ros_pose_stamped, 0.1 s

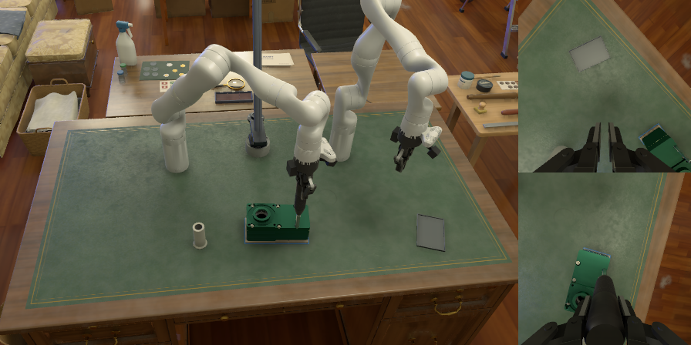R 480 74 268, 0 0 -100, 98 17 0, 36. L 426 405 291, 0 0 -100, 71 -71 0, 10. Camera 1457 -208 1349, -70 10 -71, 12 99 2
right_pose: {position: {x: 0.4798, y: 0.0745, z: 0.2685}, orientation: {x: -0.643, y: -0.766, z: 0.001, w: 0.001}}
right_gripper: {position: 0.0356}
left_pose: {position: {x: 0.4261, y: 0.4048, z: 0.2908}, orientation: {x: 0.924, y: 0.383, z: 0.002, w: 0.001}}
left_gripper: {position: 0.0100}

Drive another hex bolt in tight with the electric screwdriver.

right_pose: {position: {x: 0.4788, y: 0.0742, z: 0.2695}, orientation: {x: -0.643, y: -0.766, z: 0.000, w: 0.001}}
right_gripper: {position: 0.0000}
left_pose: {position: {x: 0.4261, y: 0.4048, z: 0.2907}, orientation: {x: 0.924, y: 0.383, z: 0.002, w: 0.001}}
